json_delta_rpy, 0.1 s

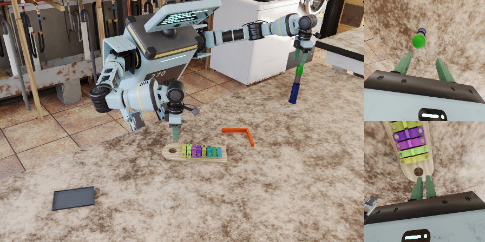R 548 -269 111, 0 0 -100, 77 -64 0, 10. L 551 559 260, 0 -1 -100, 87 -49 0, 62. Base. Camera 1479 -1001 915, -66 54 -53, 62 78 3

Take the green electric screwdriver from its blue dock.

{"left": {"position": {"x": -2.2, "y": 8.6, "z": -5.7}}}
